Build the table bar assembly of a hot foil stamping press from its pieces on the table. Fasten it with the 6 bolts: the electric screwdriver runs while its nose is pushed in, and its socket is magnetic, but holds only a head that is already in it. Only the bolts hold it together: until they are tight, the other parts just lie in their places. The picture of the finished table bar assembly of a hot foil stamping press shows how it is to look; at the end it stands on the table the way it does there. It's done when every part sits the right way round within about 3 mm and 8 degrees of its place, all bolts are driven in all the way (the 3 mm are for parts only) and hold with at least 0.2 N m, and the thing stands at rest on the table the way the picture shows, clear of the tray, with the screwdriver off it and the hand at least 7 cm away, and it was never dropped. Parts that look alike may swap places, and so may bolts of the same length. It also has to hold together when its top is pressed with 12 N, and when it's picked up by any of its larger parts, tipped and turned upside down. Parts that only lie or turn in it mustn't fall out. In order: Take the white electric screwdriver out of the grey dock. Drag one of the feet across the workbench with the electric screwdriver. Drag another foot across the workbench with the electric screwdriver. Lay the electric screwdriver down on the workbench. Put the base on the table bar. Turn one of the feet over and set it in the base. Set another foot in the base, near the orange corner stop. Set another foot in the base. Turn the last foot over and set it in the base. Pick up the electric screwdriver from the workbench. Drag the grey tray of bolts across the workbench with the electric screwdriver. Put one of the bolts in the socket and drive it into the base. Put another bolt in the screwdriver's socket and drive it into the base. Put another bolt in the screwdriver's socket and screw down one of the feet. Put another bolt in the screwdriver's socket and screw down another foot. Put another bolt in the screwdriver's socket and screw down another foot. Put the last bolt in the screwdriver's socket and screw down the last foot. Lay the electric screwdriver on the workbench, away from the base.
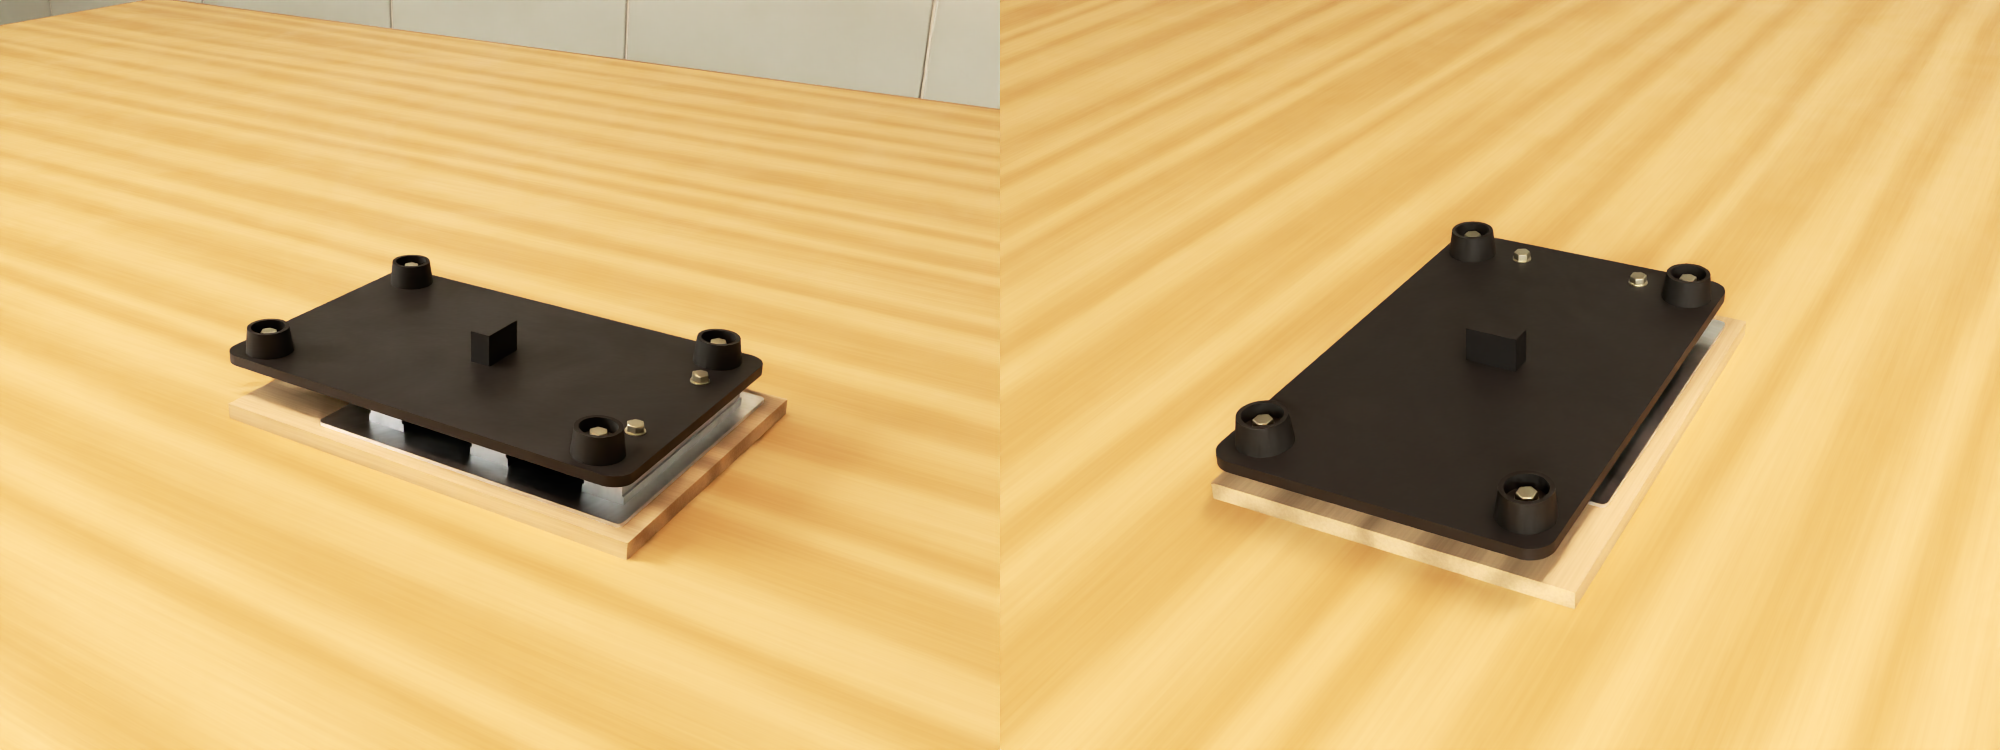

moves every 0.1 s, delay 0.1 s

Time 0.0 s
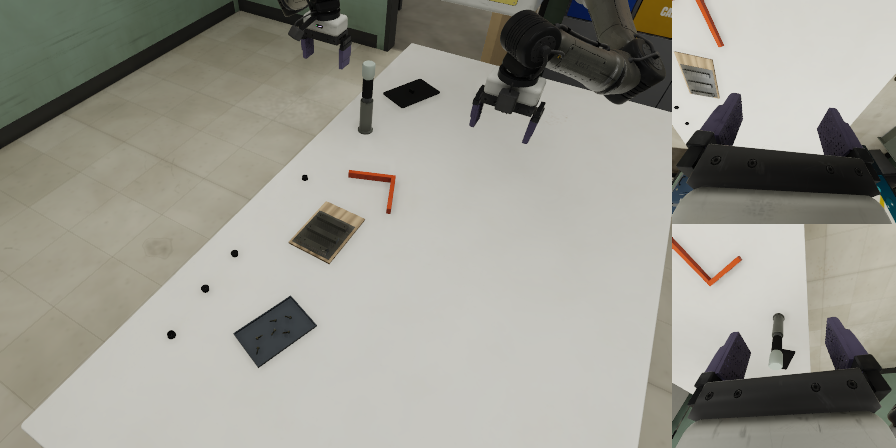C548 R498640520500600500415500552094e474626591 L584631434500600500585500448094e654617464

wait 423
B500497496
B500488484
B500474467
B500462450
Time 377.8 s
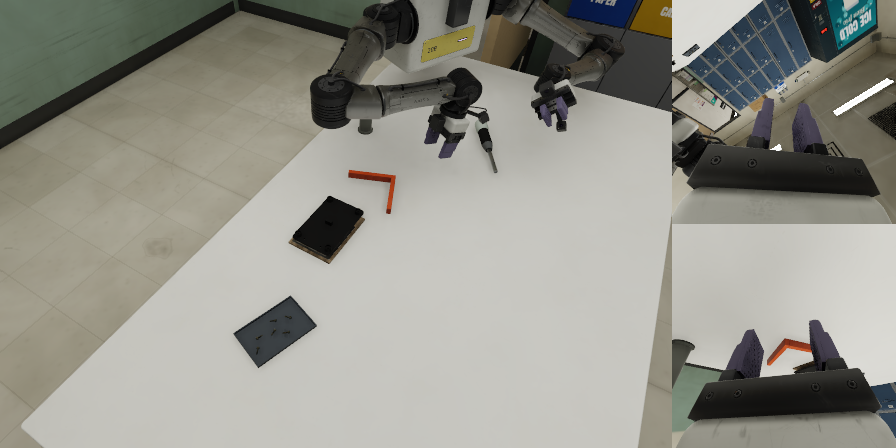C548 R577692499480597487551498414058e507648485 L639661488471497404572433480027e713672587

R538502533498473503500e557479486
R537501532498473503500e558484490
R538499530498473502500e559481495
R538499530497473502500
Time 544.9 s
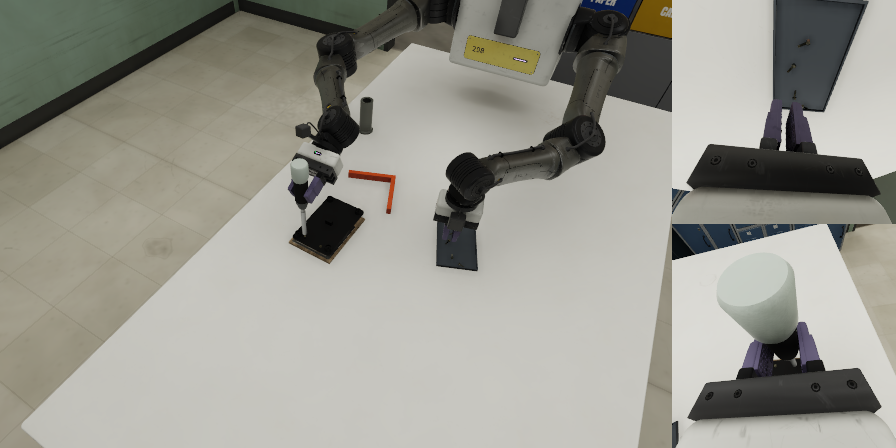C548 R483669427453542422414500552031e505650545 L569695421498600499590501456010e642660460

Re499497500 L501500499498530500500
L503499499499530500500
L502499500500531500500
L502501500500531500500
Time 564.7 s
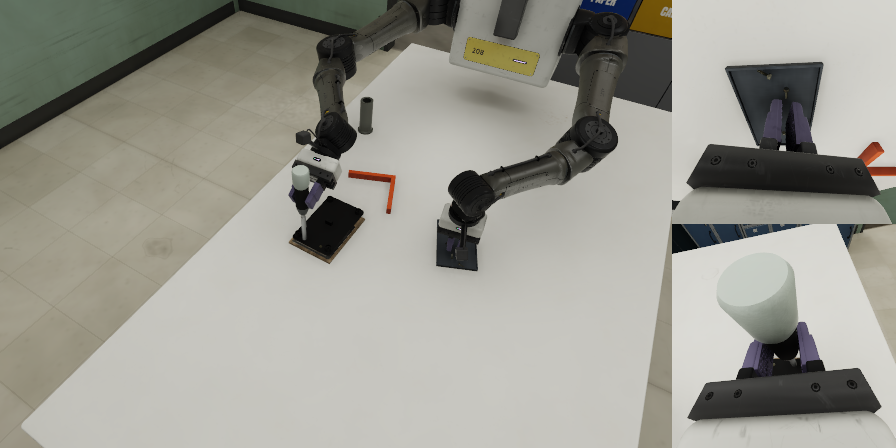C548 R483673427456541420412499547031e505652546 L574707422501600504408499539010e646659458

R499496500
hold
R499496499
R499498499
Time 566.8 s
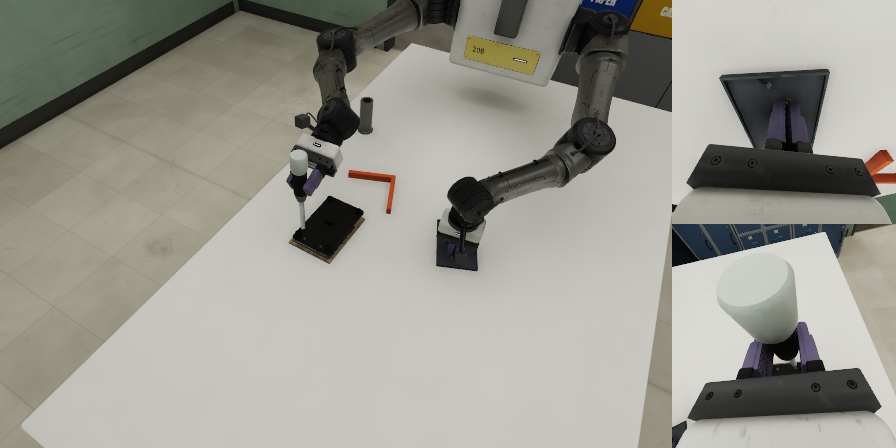C548 R483663427453541422414500552031e505647545 L575711422501600504409500541002e646660458

hold
hold
hold
L500500500500500500508
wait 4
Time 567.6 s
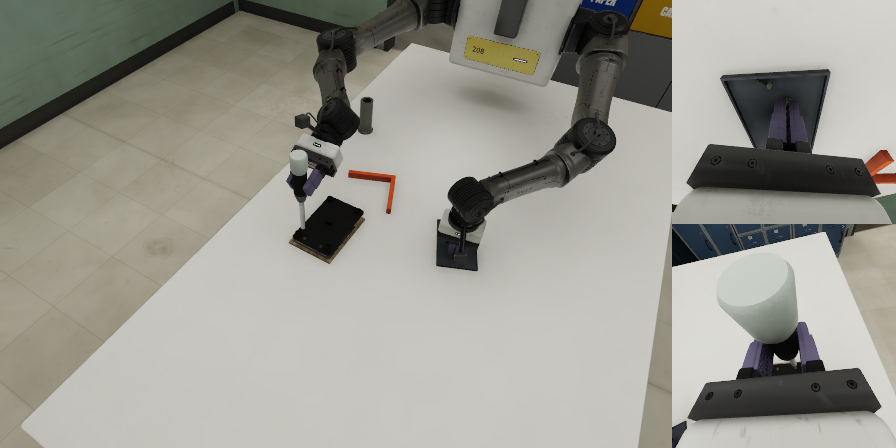C548 R483663427453541422414500552031e505647545 L575711422501600504409500541002e646660458

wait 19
L499497500
L499493500
L500486500501498500500
L501478500502494500500
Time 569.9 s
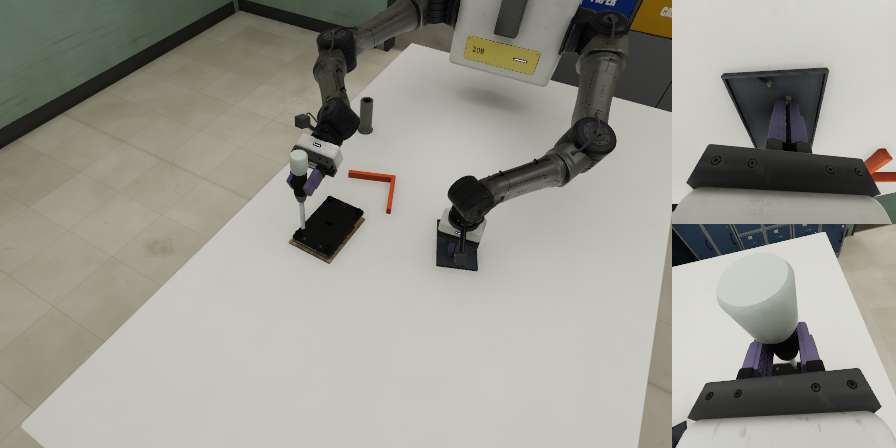C548 R483663427453541422414500552031e505647545 L575709422501600504409499541002e646659458

L500479500504486501500
L499487500507478501500
L499494501509473501500
L498495502509471501500e500499499
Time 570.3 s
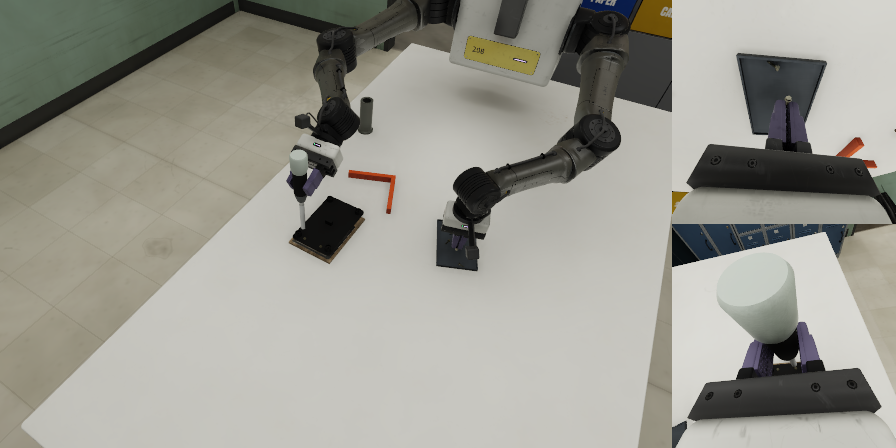C548 R483663426453541422414500552031e505647545 L575702422498599512401496517002e646657457

L498494502509471501500
R500499500 L498493501509471500500
L498494502510471499500
L498496502511472499500
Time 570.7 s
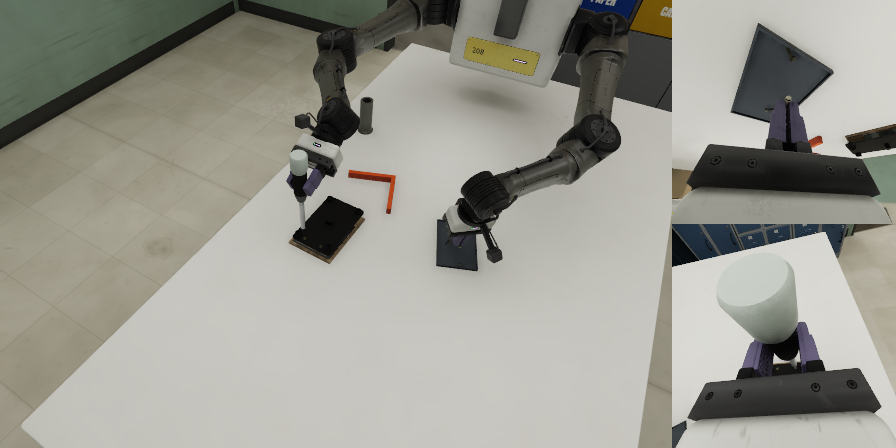C548 R483663427453541422414500552031e505647545 L574699423490597522404497473002e647658457

L498496501511472498500
L499495500511472497500
L499494500512472497500
L499495501513473497500
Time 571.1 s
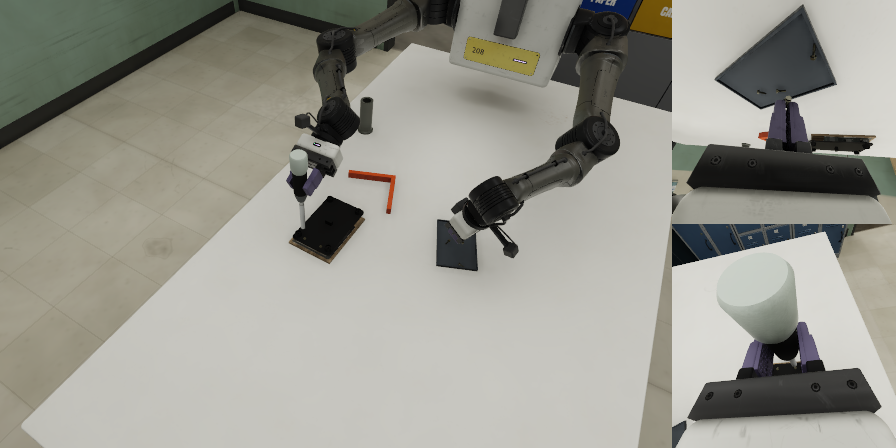C548 R483663427453541422414500552031e505647545 L573697424482593533423507436002e647659457

L499495501513473496500
L498494501513473495500e504500498
Re499497500 L498494500514474495500
L498495500515474495500
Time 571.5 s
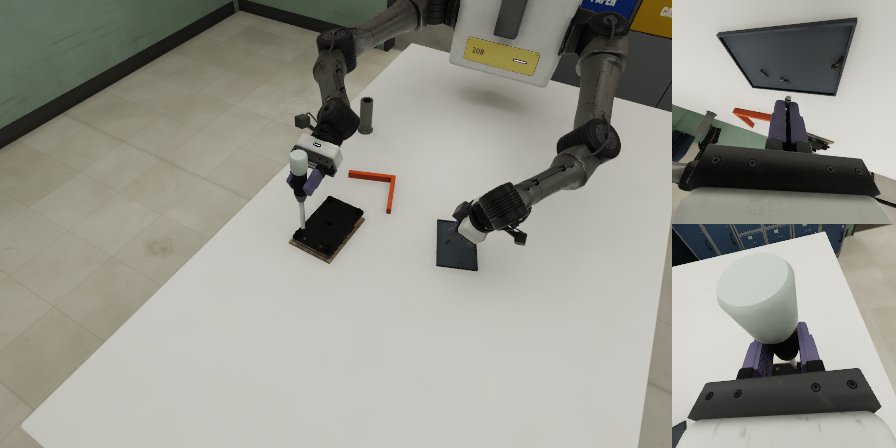C548 R483663427453541422414500552031e505647545 L572695424473587541455526415002e648660457

L496496500516475494500
L495497500516475493500
L494498500516476492500
L493499501517476492500
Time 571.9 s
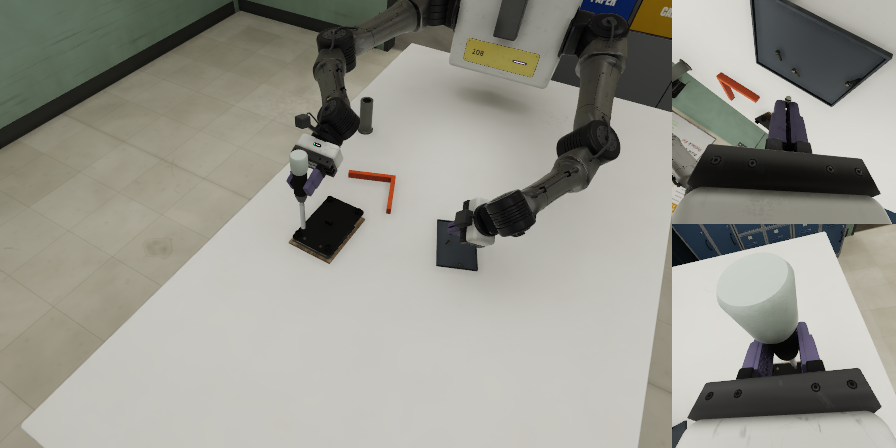C548 R483663427453541422414500552031e505646545 L571693424463578550497552415002e647661457

L493499501518477492500
L494499501519478492500
L495498500519478491500
L494498500519478491500
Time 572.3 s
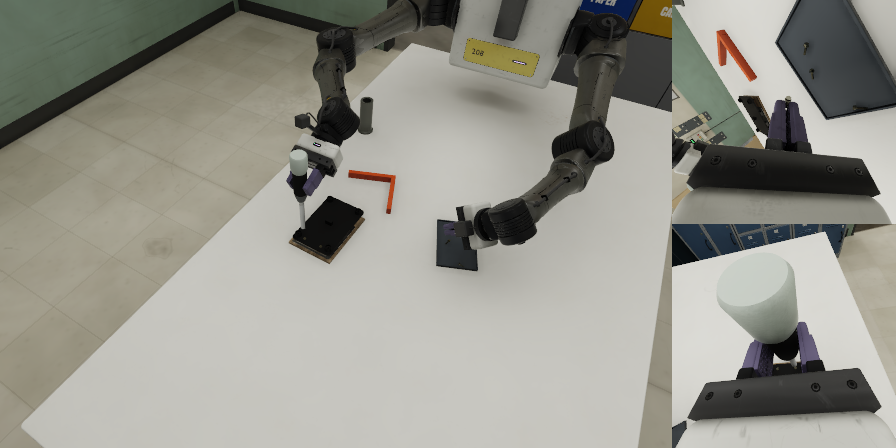C548 R483663427453541422414500552031e505646545 L568693425456570556527570434002e645662459

R503498500 L494498500519479491500
R507498500 L494497501520480491500e498500502
R516496501 L494497500521480490500
R526495501 L494497500521480490500
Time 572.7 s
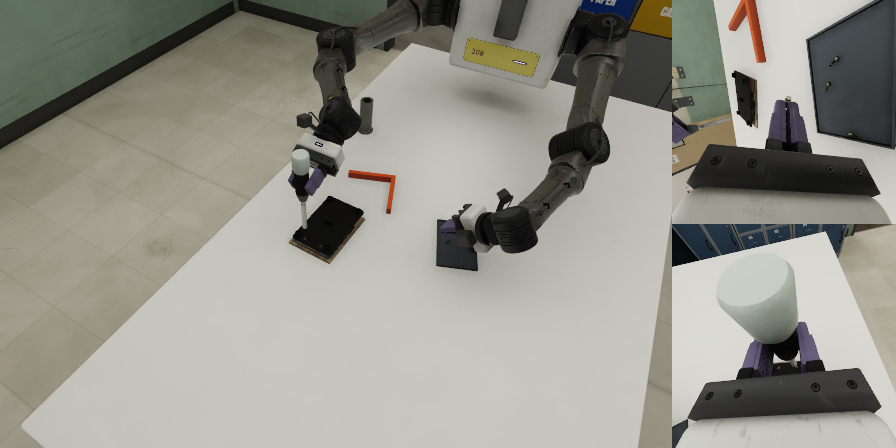C548 R485662427453541422414499552031e505646545 L566692425447560560553578468002e644662459

R536493500 L494498500522481490500
R544490498 L495498499522482490500
R548488498 L494498499523483490500
R547487500e508495490 L494498498523483490500
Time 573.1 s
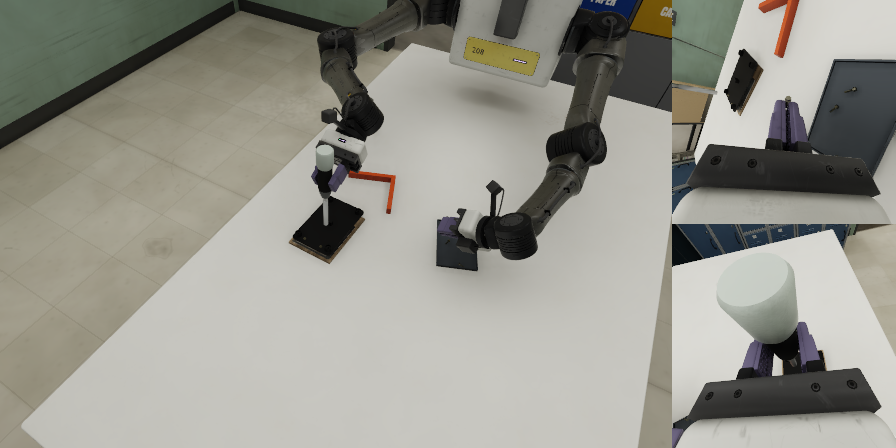C548 R502659427453541422414500552031e507646542 L564691425439549562569572511002e643664460

R546487501 L494497498523483490500
R545487500 L495498499523484490500
R547487499e514493484 L495498499524485490500
R548487498 L495498499525486490500
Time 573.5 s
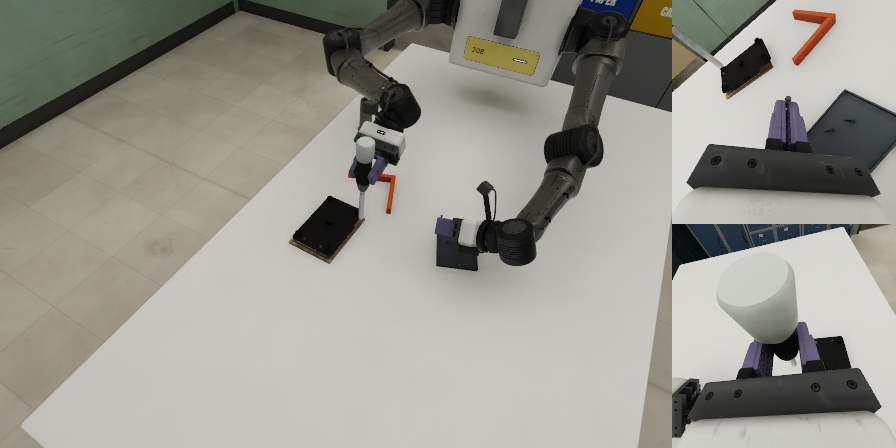C548 R521654427453541422414500552031e511643536 L561690424430538561571550550002e643667461

R548488499 L495497500526487490500e503505501
R548487500 L494498502526488491500
R544489500 L494500503523489492500
R538492500 L492500505519491493500
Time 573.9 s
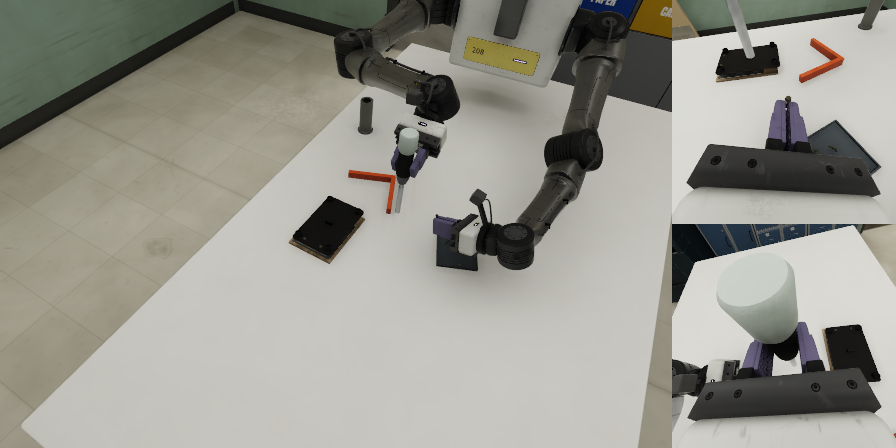C548 R544648426453541422414500552031e519641529 L559690425423525559563512577002e645670462

R528493499e514494489 L491498506512495496500
R517495499 L490499506505498498500
R507496499 L492499504
L496499502
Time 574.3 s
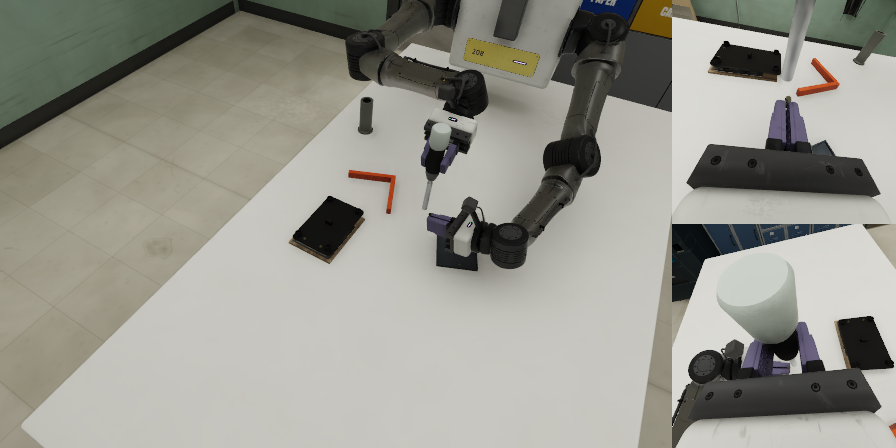C548 R553646426453541422415500552031e524639525 L556689427421522558559500581002e645673463

hold
R501500500
hold
hold
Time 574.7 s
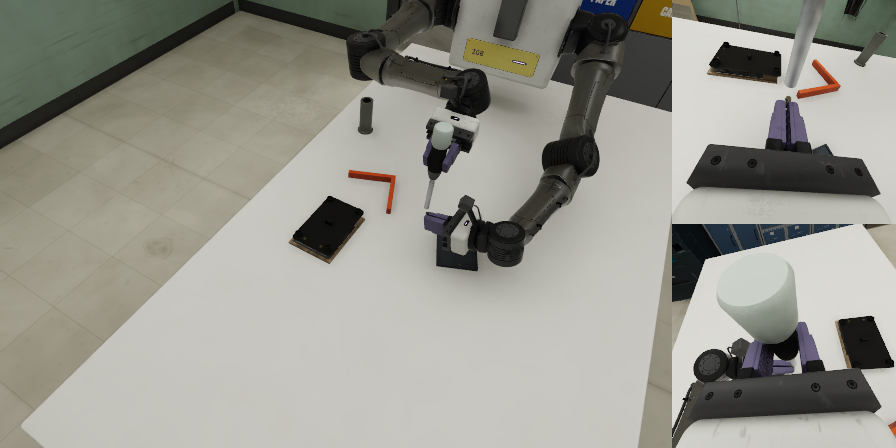C548 R553646426453541422414500552031e524639525 L555689428421522558559500581002e645673463

hold
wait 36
R501502499
R501505499
R501506499
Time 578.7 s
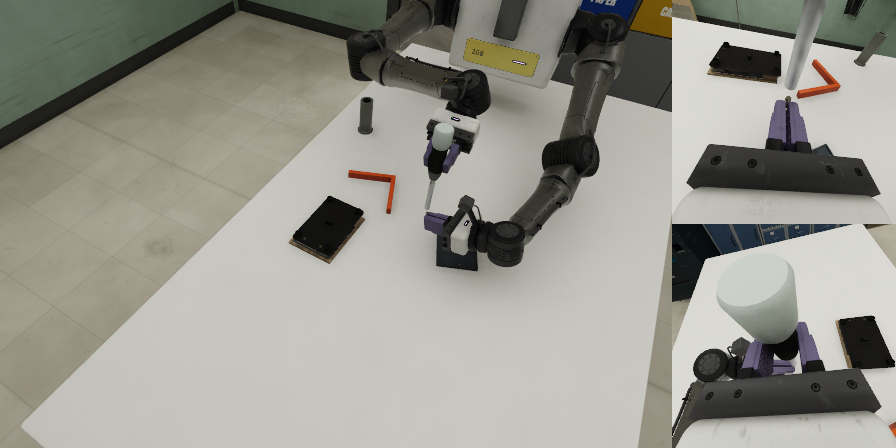C548 R553647426453541422414500552031e524640525 L555689428421522558559501581002e645673463

R500505500
R500504500
R500502500
hold
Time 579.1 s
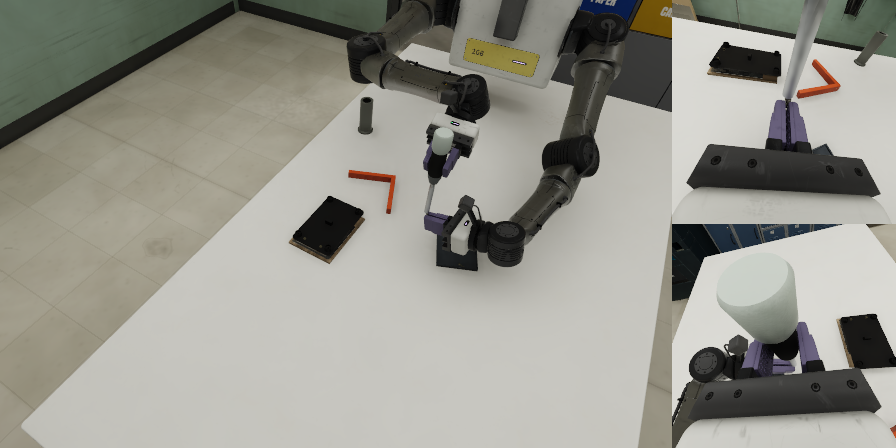C548 R553649426453541422414500552031e524641525 L555689428421522558559501581002e645673463

R501500500
hold
R500500500
R499500500
hold
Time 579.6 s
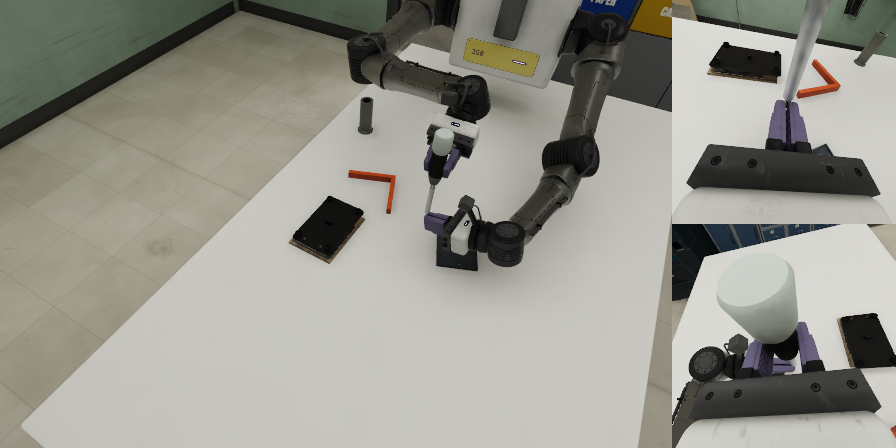C548 R554650426453541422414500552031e524642525 L555690428421522558559501581002e645673463

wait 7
R500499500
hold
R501499500
hold
hold
hold
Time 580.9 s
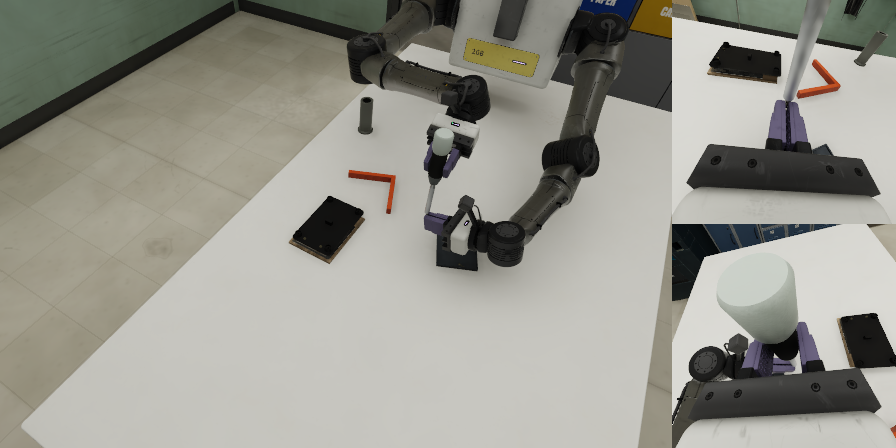C548 R554650426453541422414500552031e524642525 L555689428421522558559501581002e645673463

R500500500
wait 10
R500501500
R500503500
R500504500
R500505500
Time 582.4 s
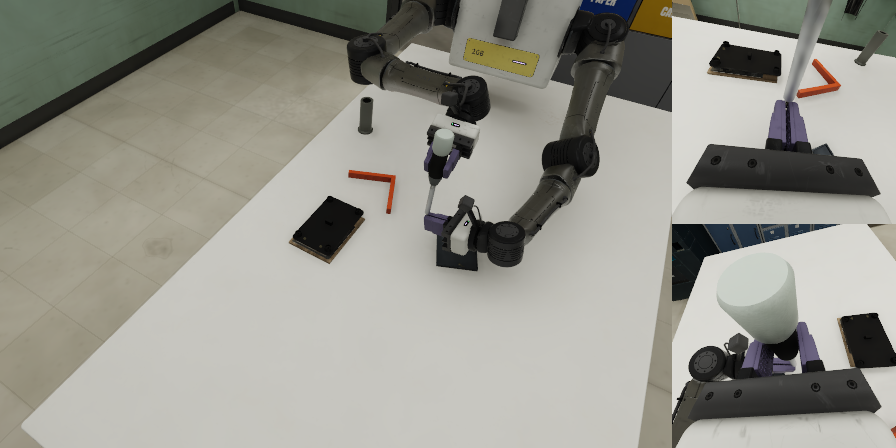C548 R554650426453541422414500552031e524642525 L555690428421522558559500581002e645673463

R500506500
R500506500 L499497500501500501500
L499497500503500504500e496497502
L498497500505500507500
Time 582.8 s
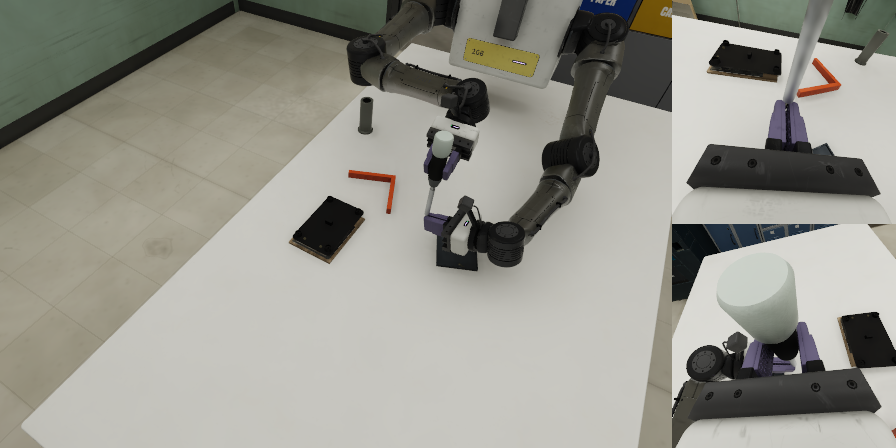C548 R554652426452540422414500552031e524643525 L555690428421521558559500581003e644673463

R500503500 L498497500506500509500
L497498501507500509500
L498498501506500509500
L498498500505500508500
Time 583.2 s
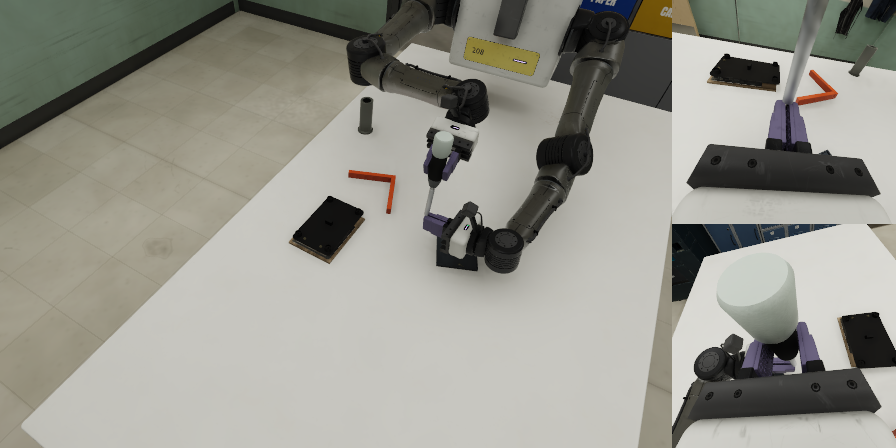C548 R554652426452540422414499552031e524643525 L555690428420506559559500580003e640672465

L499497500504500505508
hold
hold
hold
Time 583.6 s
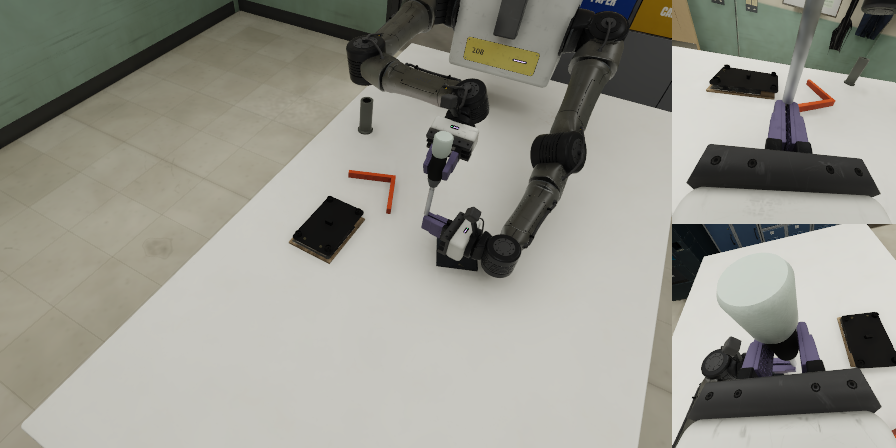C548 R554652426453540422414500552031e524643525 L554690428420500560560500580003e638672466

R500501499 L499498499
R500499498
R500499498
hold
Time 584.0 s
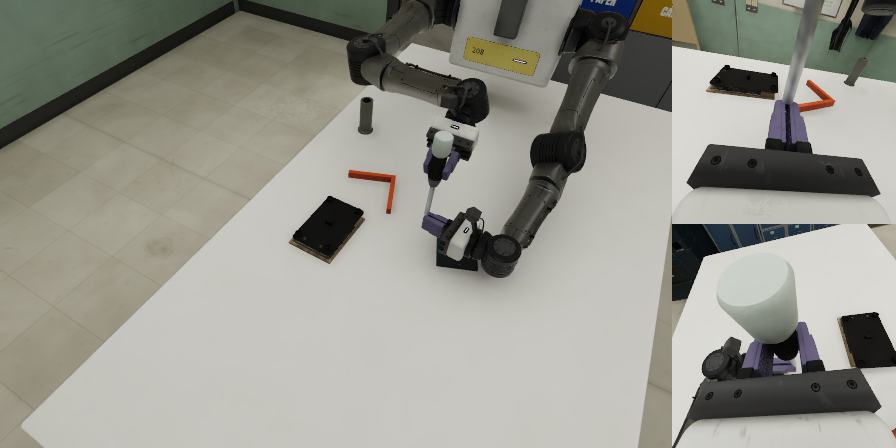C548 R554651426452540422414499552031e525642525 L554689428420499559559500580003e638671466

R501501499
hold
hold
hold
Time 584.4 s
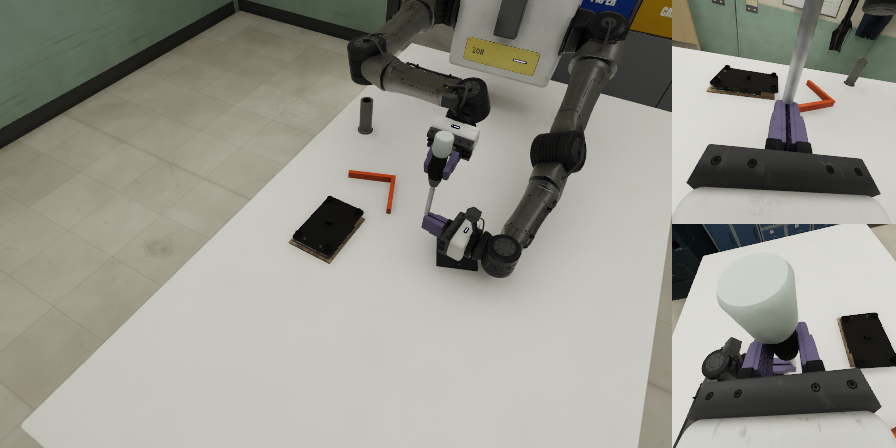C548 R554651426452541422414499552031e525642525 L554689428420499559559500580003e638671466

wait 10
L499500500500500500515
L499500500500500500507
hold
hold
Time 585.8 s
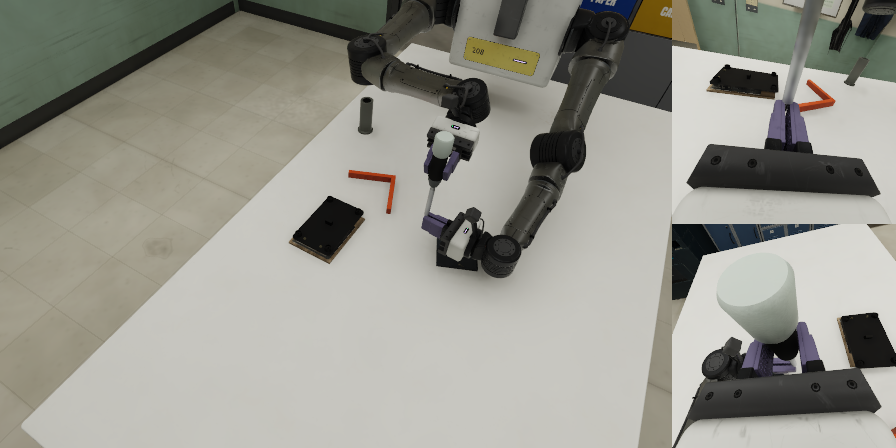C548 R554651426452541422414499552031e525642525 L554689428420499559559500580013e638671466

L500499500
R499495500 L503500498500500500497
R499492500 L506501495500500500497
R493488499 L509502493495501498500
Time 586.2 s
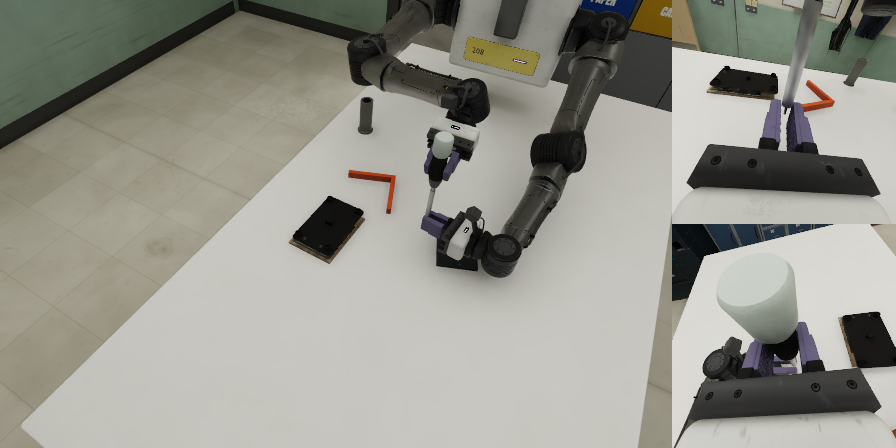C548 R554651426453541422414500552031e525642525 L555689428420499560560500580010e638670466

R485487498 L509503494488504496500
R473495497 L508503495481507493500
R463505495e484501512 L506503495477508491503
R455512494 L507505497475510491500e501485495
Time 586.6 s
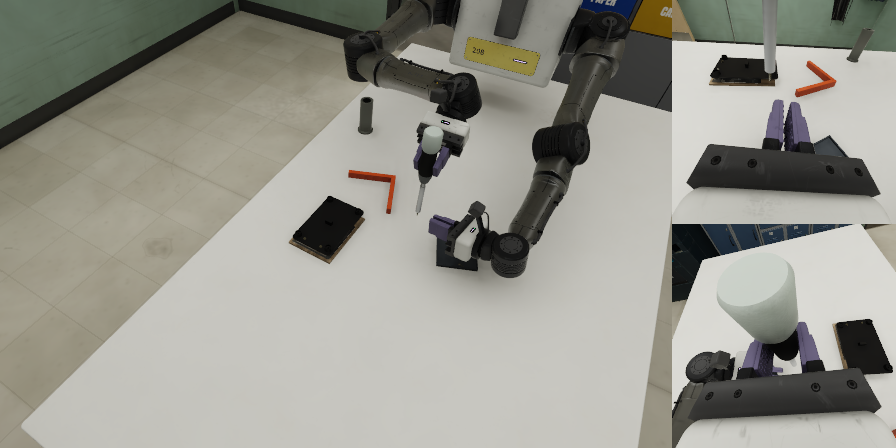C548 R543649424453541422414500552031e520641528 L559690425426522564567514573006e637663463

R454512495 L508505499474511491500
R453512494 L508504500474511490500
R452512493 L508506501474512490500
R453511492 L509505502475513491500
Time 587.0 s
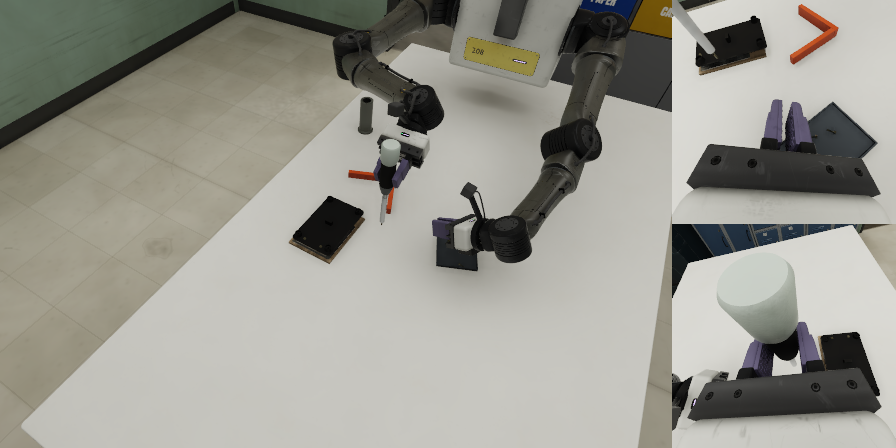C548 R523655422453541422414500552031e514644533 L562693425442555560581529552009e642661460

R453512492 L509505502475513491500
R455513493e495503505 L508505502475513490500
R458511494 L508504501476514490500
R465512495 L508503501477515490500
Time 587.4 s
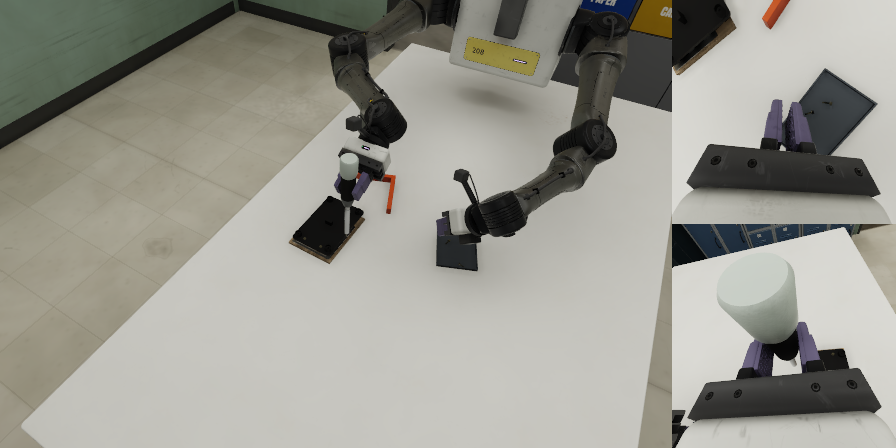C548 R504660419453541422414500552031e512646536 L566695426462582543592531523009e647660457

R475515497 L509503501477515489500
R487515499 L508505499477515489500
R496512500 L506507498478516489500
R500506500 L503507497479517488500
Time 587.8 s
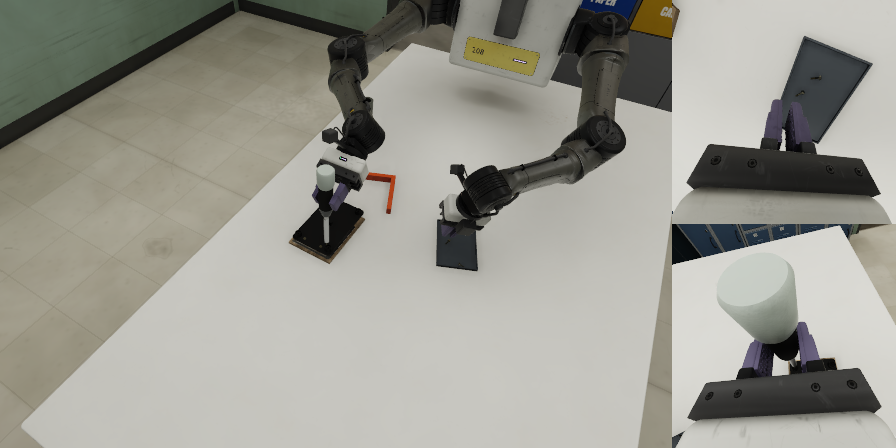C548 R496667418453541422414500552031e513649536 L569697426483597519598518492009e649656456

L502507497480516488500
R500499500 L500512497485512491500
L499520497491508494500
L499521499496504497500
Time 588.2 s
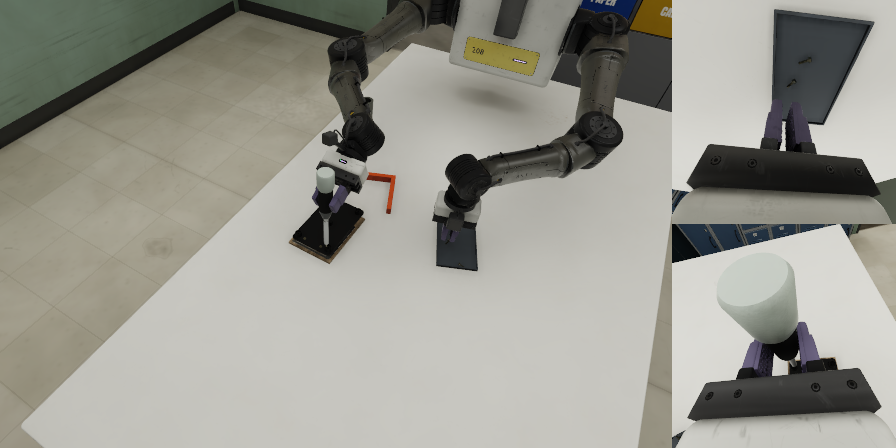C548 R497667418453541422414500552031e513649536 L569702425498600498596501471009e646656457

L500516500
L500508500
hold
hold
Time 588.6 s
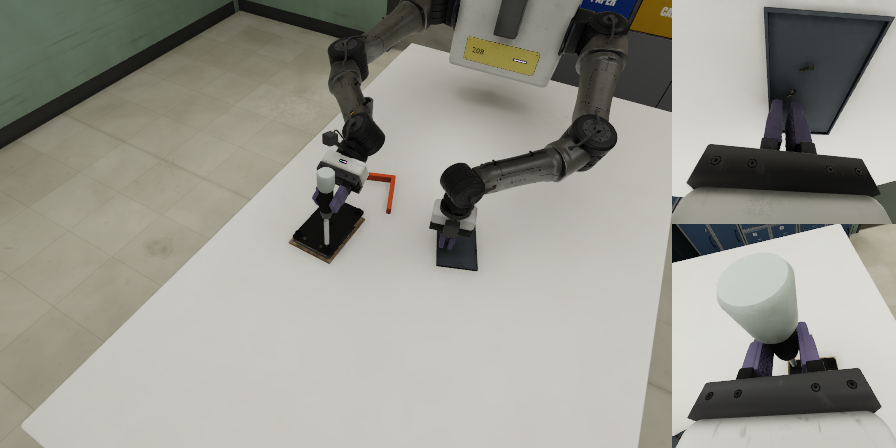C548 R497667418453541422414500552031e513649536 L569707425499600497595500470009e645658458

L500500500
hold
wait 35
R501501500
R502503500
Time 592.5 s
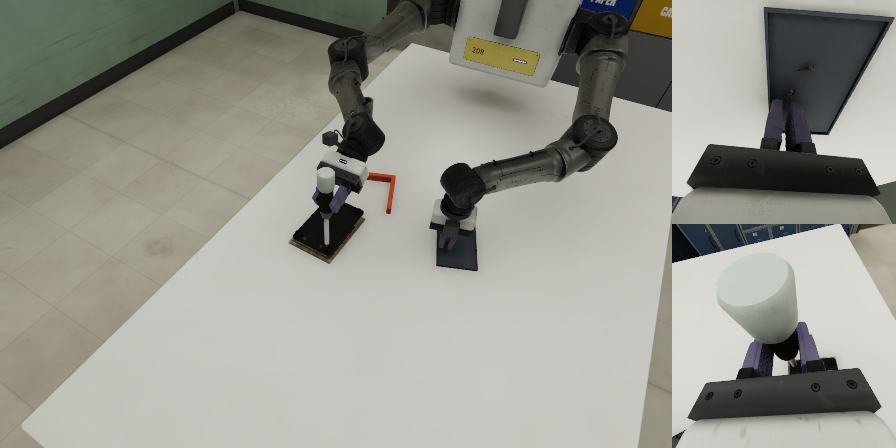C548 R497667418453541422414500552031e513649536 L569707425499600497595500470009e646658458

R502504500
R501503500
hold
R500500500
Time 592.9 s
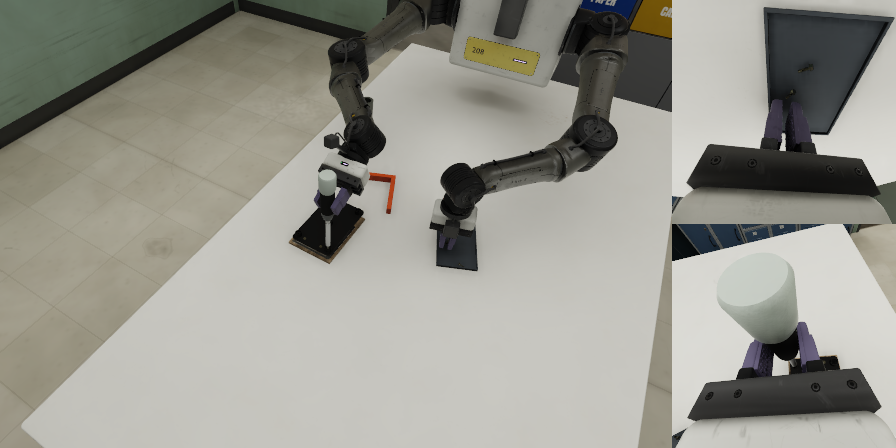C548 R497669418453541422414500552031e513650536 L569707425499600497595500470009e646658458

R500500500
R499501500
hold
hold
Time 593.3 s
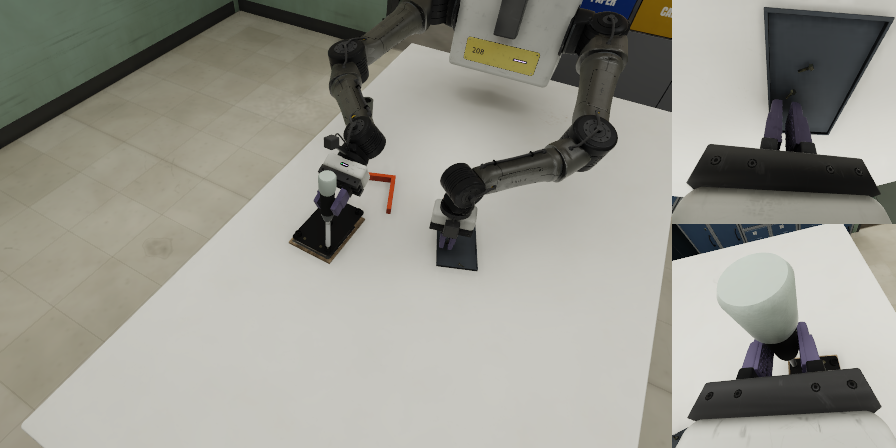C548 R497670419453541422414500552031e513651536 L569707425499600497595500470009e646658458

hold
hold
hold
hold
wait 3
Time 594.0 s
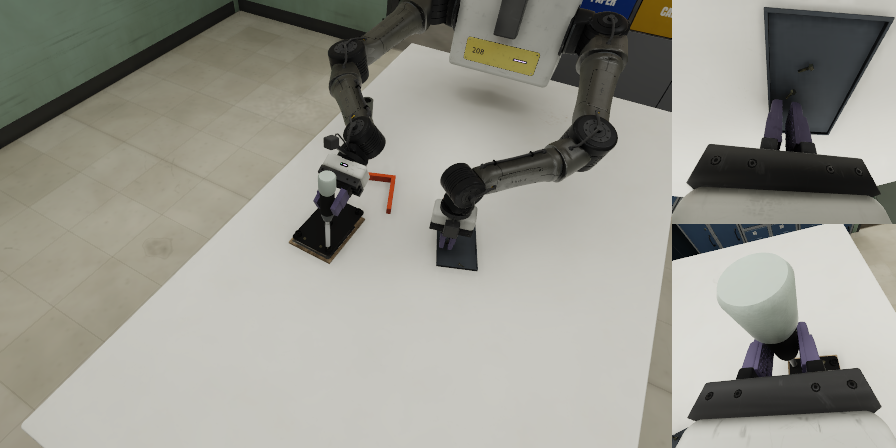C548 R497670419453541422414500552031e513651536 L569707425499600497595500470009e646658458

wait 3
R499500500
R499501499
R498502499
hold
R500501500
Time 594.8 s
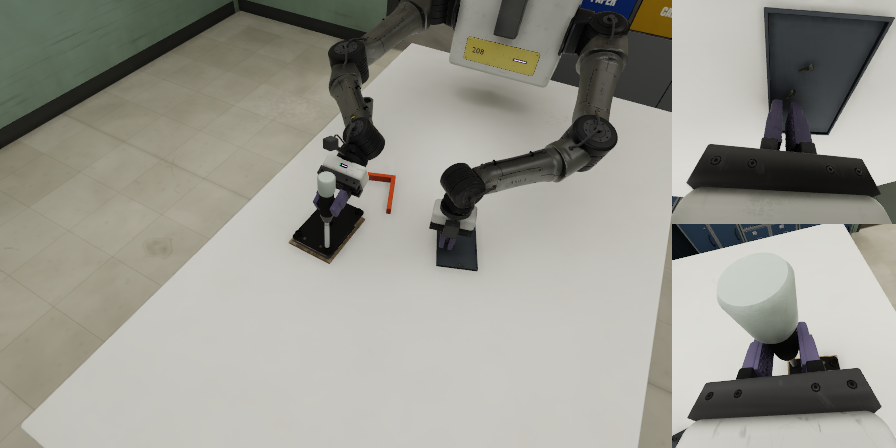C548 R497670418453541422414500552031e513651536 L569707425499600497595500470009e646658458

R501502500
R501502500
hold
hold
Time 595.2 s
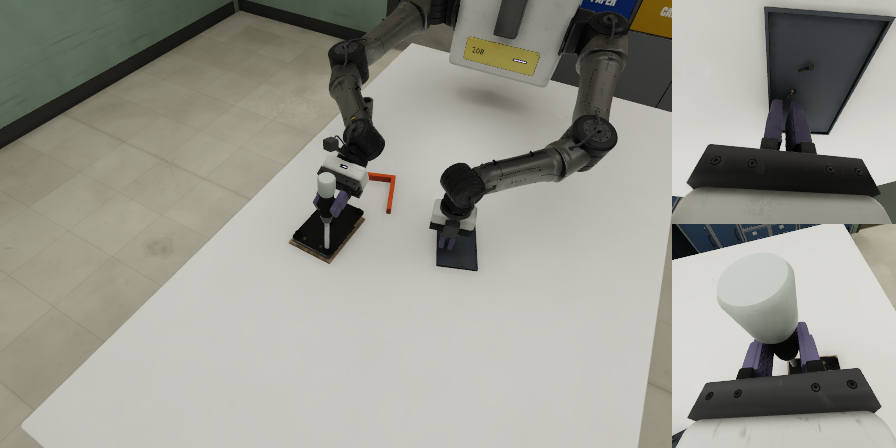C548 R497671418453541422414499552031e513651536 L569707425499600497595500470009e646658458

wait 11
R501502501
R503501502
hold
R500501501
